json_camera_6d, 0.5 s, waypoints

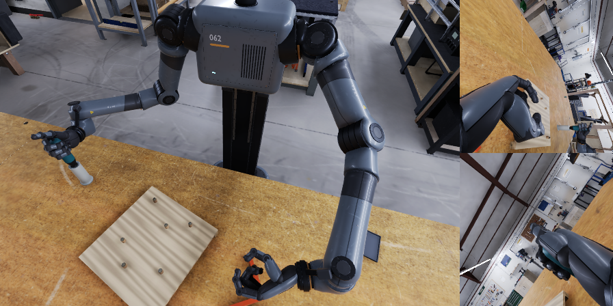R -531 -7 717, 67 40 -63, -74 37 -56, 0, tips 69 94 79, 24 39 78, 6 34 73, -12 28 64. L 24 267 551, -81 -49 33, 54 -83 12, 10, tips 17 -28 107, 26 -65 109, 6 -44 74, -13 -40 67. Base. Camera 1542, 2 -65 -76
{"right": {"position": [-0.531, -0.007, 0.717], "rotation": [-0.008, -0.841, -0.541, -0.743, 0.367, -0.560], "gripper": 0.000, "thumb": [0.069, 0.094, 0.079], "index": [0.024, 0.039, 0.078], "middle": [0.006, 0.034, 0.073], "ring": [-0.012, 0.028, 0.064]}, "left": {"position": [0.024, 0.267, 0.551], "rotation": [-0.217, -0.273, -0.937, 0.545, -0.830, 0.115], "gripper": 0.010, "thumb": [0.017, -0.028, 0.107], "index": [0.026, -0.065, 0.109], "middle": [0.006, -0.044, 0.074], "ring": [-0.013, -0.040, 0.067]}, "base": [0.000, 0.000, 0.000]}

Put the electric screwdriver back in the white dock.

{"right": {"position": [-0.531, -0.004, 0.721], "rotation": [-0.003, -0.838, -0.545, -0.741, 0.368, -0.562], "gripper": 0.000, "thumb": [0.066, 0.095, 0.079], "index": [0.024, 0.038, 0.074], "middle": [0.006, 0.036, 0.067], "ring": [-0.012, 0.031, 0.059]}, "left": {"position": [0.025, 0.267, 0.551], "rotation": [-0.217, -0.272, -0.938, 0.545, -0.830, 0.115], "gripper": 0.010, "thumb": [0.017, -0.028, 0.107], "index": [0.025, -0.065, 0.109], "middle": [0.006, -0.044, 0.075], "ring": [-0.013, -0.040, 0.067]}, "base": [0.000, 0.000, 0.000]}
